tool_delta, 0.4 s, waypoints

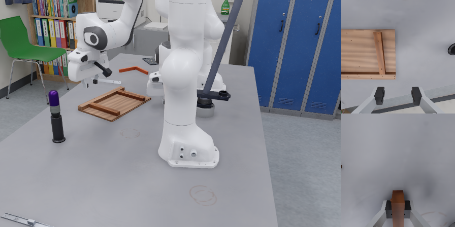R 13 614 1397, 1 100 0, 100 -1 7, 16. L -311 471 1226, -1 100 1, -50 0 -86, 45. Camera 632, 2 44 90, 100 -5 0

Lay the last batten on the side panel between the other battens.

R500500496500500500484 L500500500500500500500
